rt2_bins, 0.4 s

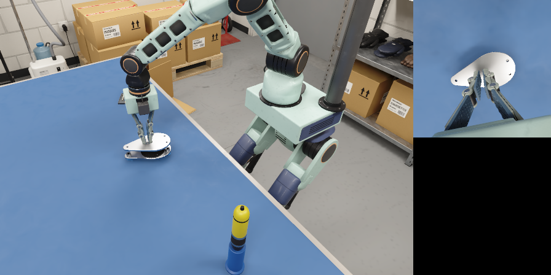R 491 -135 70, 0 -1 -100, -97 25 0, 7. Camera 769 655 752, -42 -64 -64, -84 54 1

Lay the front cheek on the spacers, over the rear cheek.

0 130 132 120 128 128 128 255
